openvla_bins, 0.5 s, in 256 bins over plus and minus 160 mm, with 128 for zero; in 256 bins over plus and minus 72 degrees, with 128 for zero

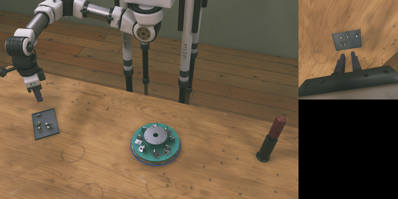R -421 -12 1045, 1 72 70, -44 -63 65, 19. Base. Camera 869, -1 -71 -70

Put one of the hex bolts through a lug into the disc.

117 155 151 110 99 146 44 128 128 128
